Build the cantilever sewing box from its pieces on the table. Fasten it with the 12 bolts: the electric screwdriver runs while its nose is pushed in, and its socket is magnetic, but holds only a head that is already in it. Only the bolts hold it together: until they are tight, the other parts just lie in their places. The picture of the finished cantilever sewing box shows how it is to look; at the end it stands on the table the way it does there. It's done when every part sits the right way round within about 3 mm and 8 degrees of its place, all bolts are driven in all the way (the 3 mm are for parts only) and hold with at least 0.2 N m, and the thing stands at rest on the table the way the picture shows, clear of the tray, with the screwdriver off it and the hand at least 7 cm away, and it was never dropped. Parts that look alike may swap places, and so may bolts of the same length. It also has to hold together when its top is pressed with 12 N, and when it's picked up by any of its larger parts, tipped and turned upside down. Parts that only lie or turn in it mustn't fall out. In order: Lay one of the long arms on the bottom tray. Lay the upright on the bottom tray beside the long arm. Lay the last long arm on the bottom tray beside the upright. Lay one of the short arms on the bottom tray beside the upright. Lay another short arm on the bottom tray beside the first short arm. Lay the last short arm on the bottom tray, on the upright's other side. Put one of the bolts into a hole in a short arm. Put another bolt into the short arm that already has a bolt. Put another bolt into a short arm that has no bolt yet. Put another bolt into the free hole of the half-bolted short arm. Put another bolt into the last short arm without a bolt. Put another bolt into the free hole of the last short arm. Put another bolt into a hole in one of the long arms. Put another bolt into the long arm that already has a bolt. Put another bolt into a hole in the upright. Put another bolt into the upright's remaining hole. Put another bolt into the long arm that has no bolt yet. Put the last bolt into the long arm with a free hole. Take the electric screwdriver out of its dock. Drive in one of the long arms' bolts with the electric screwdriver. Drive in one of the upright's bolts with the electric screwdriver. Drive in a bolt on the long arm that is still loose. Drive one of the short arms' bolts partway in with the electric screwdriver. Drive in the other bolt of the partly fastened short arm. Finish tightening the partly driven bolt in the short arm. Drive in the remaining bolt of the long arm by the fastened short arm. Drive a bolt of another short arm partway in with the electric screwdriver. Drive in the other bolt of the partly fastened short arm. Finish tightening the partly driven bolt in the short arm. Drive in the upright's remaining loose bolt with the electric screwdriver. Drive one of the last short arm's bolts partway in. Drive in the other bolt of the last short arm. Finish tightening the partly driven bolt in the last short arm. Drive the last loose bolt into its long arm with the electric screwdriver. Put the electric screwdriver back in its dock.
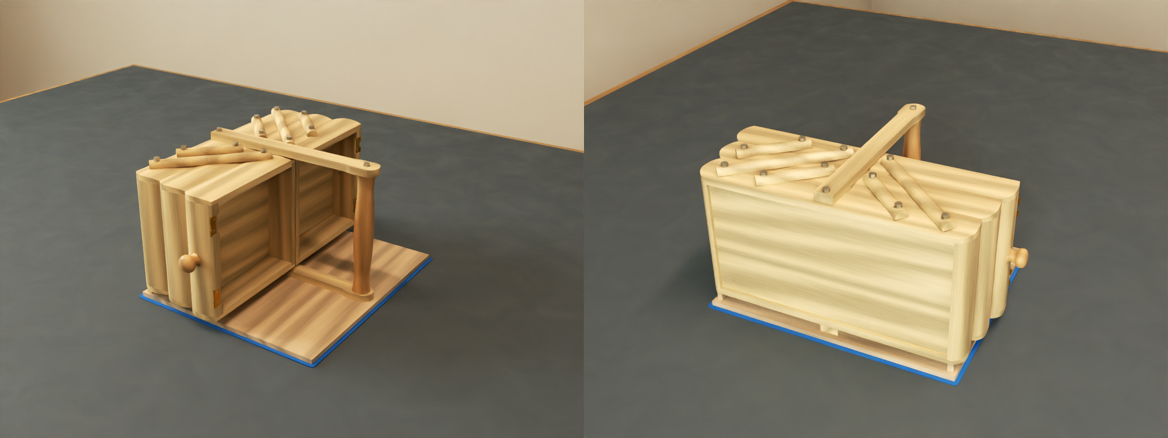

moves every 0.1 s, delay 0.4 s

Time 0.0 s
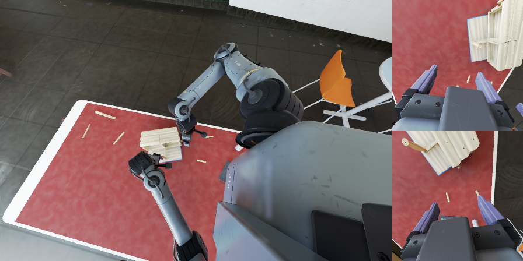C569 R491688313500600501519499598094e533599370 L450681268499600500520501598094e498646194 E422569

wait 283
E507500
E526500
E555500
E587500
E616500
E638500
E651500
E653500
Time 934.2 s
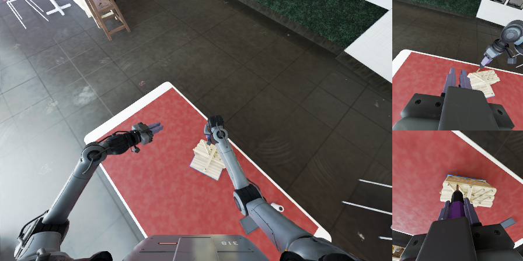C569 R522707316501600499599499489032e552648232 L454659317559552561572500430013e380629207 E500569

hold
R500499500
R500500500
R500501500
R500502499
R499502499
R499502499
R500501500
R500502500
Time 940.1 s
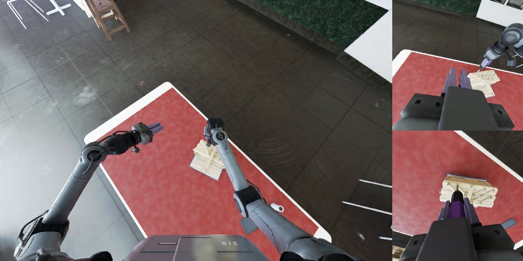C569 R522709315500600499599499489032e552648231 L454659317559552561572500430013e380629207 E500569

hold
hold
hold
hold
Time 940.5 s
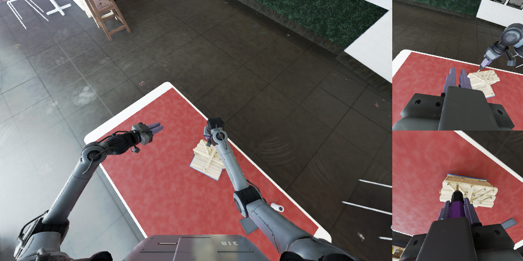C569 R522709315500600499599499489032e552648231 L454659317559552561572500430013e380629207 E500569

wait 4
R500502499
R500503499
R500503498
R500503498
R501504498
hold
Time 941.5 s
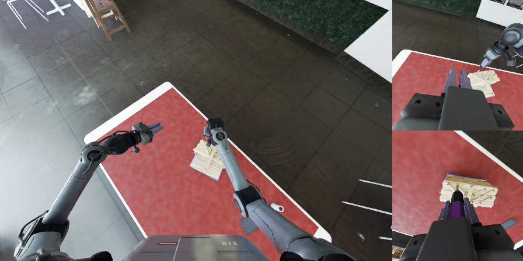C569 R522709315501600499599499489032e552648231 L454659317559552561572500430013e380629207 E500569

hold
R500504498
hold
hold
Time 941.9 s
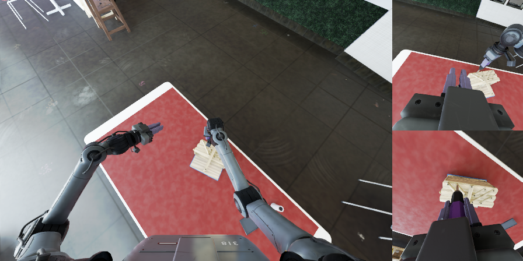C568 R521709318500600499599500487032e550647233 L453658320560552560570500429013e377628212 E500569

R501504498
hold
hold
R500504498
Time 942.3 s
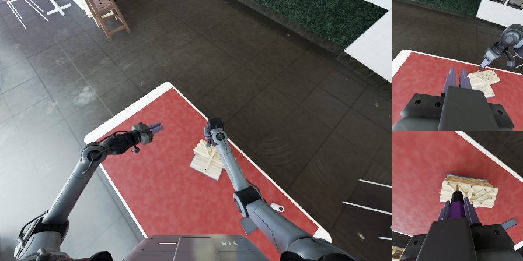C568 R521709318501600500599499487032e550647233 L453658320560552560570500429013e377628212 E500569

hold
hold
R501504497
hold
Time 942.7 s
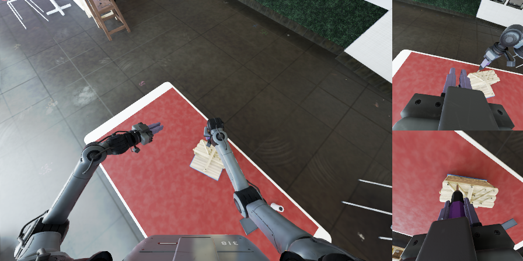C568 R521709318500600500599500487032e550648233 L453658320560552560570500429013e377628212 E500569

hold
hold
hold
hold
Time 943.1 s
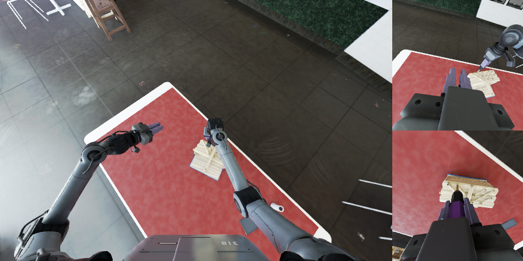C568 R521709318500600500599500487032e550648232 L453658320560552560570500429013e377628212 E500569

hold
hold
hold
hold
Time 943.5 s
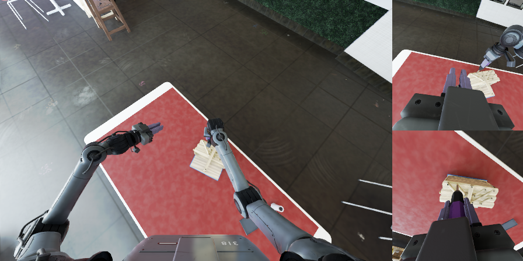C568 R521709317500600500599500487032e550648232 L453658320560552560570500429013e377628212 E500569

hold
hold
hold
hold
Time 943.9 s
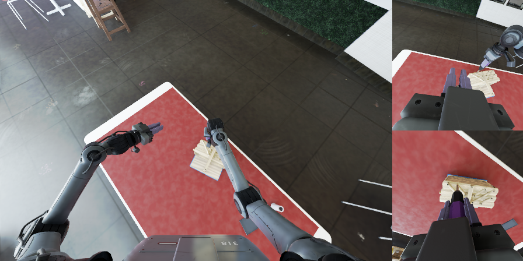C568 R521709317500600500599500487032e550648232 L453658320560552560570500429013e377628212 E500569

hold
hold
hold
hold
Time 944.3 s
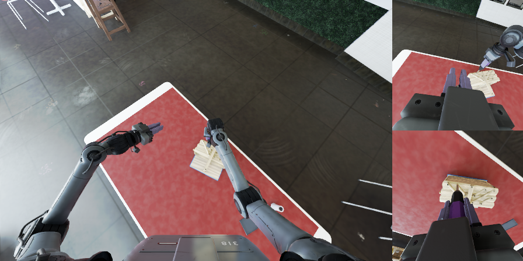C568 R521709317500600500599500487032e550648232 L453658320560552560570500429013e377628212 E500569

hold
hold
hold
hold
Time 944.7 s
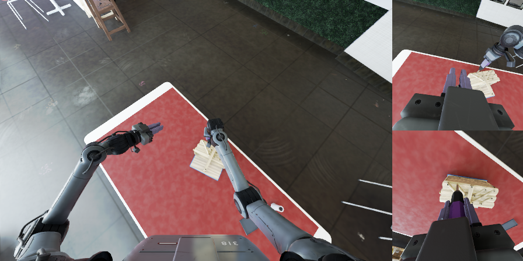C568 R521710317500600500599500487032e550648232 L453658320560552560570500429013e377628212 E500569

hold
hold
hold
hold
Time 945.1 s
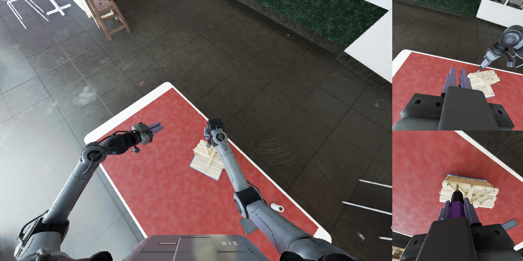C568 R521710317500600500599500487032e550648232 L453658320560552560570500429013e377628212 E500569

hold
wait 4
R500500498
R500497499
R501492497
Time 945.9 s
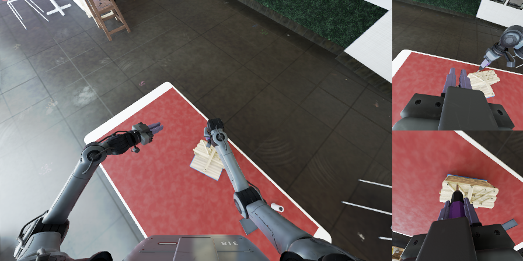C568 R521710317500600500599500487032e550648232 L453658320560552560570500429013e377628212 E500569

R503485494
R506483488
R508484482500500499500
R508489479
R507492483
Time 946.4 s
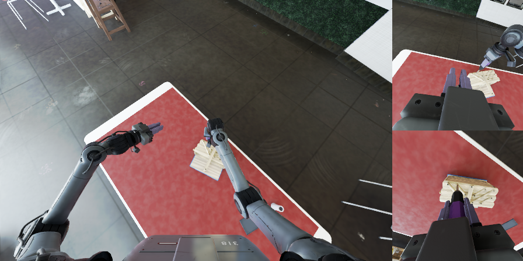C569 R522709314500600500599500489032e552649230 L454659317559552561572500430013e380629207 E500569

R504495491
hold
R500499500
hold
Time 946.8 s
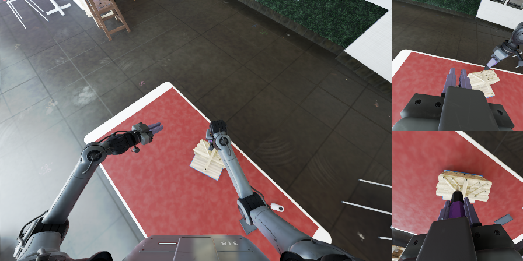C569 R525703307502600499599498489032e556651224 L454659316559552561572500430013e380629207 E500569

hold
hold
hold
hold
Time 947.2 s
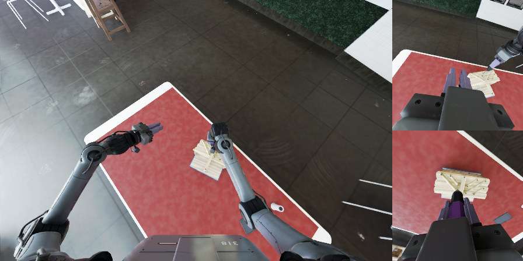C569 R526702305501600499599498489032e557651221 L454659317559552561572500430013e380629207 E500569

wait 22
R501500499500502500500
R501502498500506500500
R502505497500510500500
R502506497500513500500
R502507497500513500500
R502507498500511500500
R501506499500507500500
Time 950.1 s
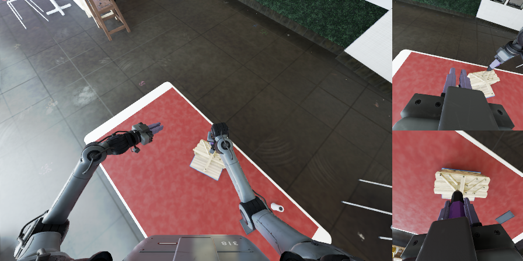C569 R526703304501600499599499483032e557651221 L454659317559552561572500430013e380629207 E500569

R500504500
hold
hold
hold
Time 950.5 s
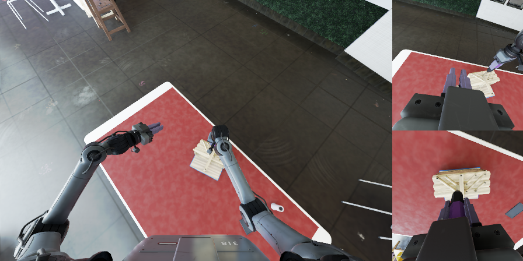C569 R527706303501600498594498466032e558651219 L454659317559552561572500430013e380629207 E500569

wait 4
R500499500
hold
R500500500
R499501500
hold
hold
R500500501
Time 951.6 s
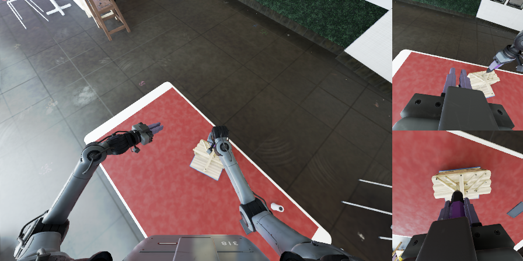C569 R527707303501600499594499465032e558651219 L454659317559552561572500430013e380629207 E500569

hold
R499500500
R499500500
hold
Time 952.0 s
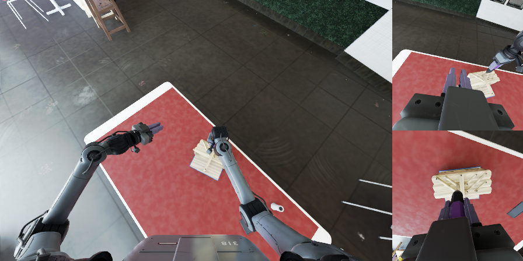C569 R527708303501600499594499465032e557651219 L454659317559552561572500430013e380629207 E500569

R500500501
R499500501
hold
R500500500
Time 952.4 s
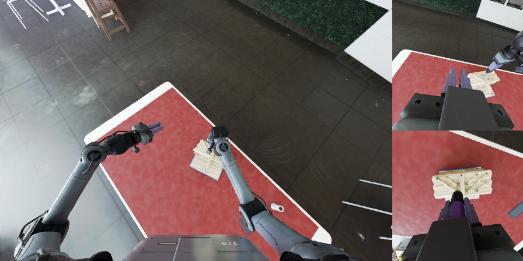C569 R527708303501600498594499465032e557651219 L454659317559552561572500430013e380629207 E500569

R500500500
hold
R500500500
hold
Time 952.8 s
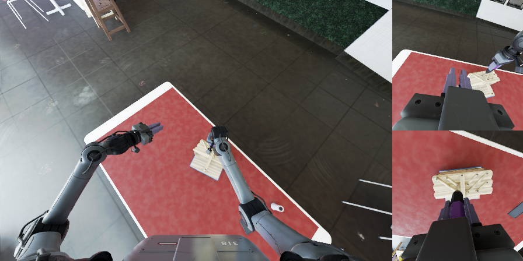C569 R526709303501600498594499465032e557651219 L454659317559552561572500430013e380629207 E500569

hold
hold
hold
hold
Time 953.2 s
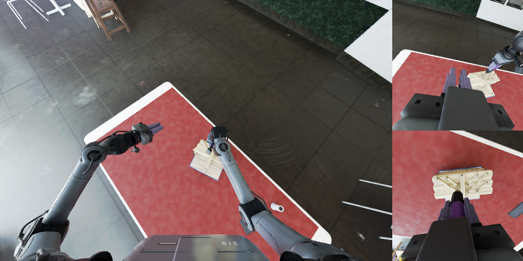C569 R526709303501600498594499465032e557651219 L454659317559552561572500430013e380629207 E500569

hold
hold
hold
R500501500
hold
R500502500
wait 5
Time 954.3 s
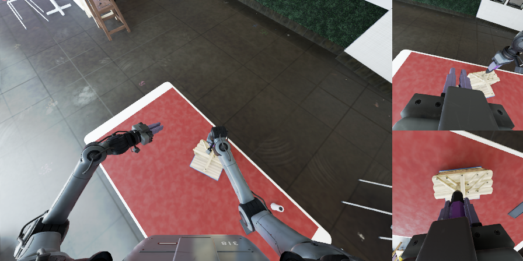C568 R525708306501600498593499463032e555651221 L453658320560552560570500429013e377628212 E500569

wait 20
R500502500
R500503499
R500504499
hold
R500504499
hold
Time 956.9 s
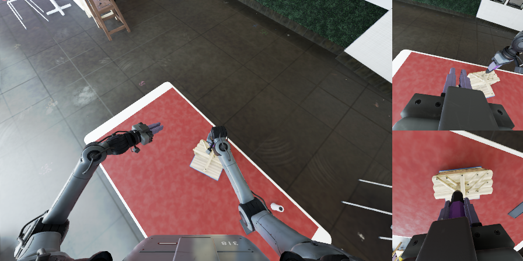C569 R526709303501600498594498465032e557651220 L454659317559552561572500430013e380629207 E500569

R501504498
hold
R500504498
R500505498
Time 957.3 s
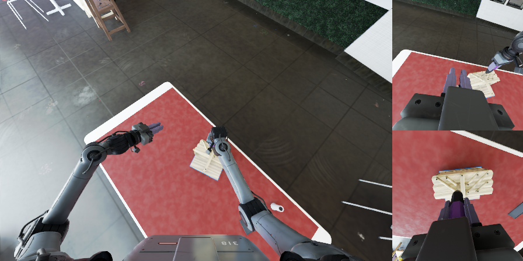C568 R525709306501600498593498463032e555651221 L453658320560552560570500429013e377628212 E500569

hold
hold
hold
R501505498
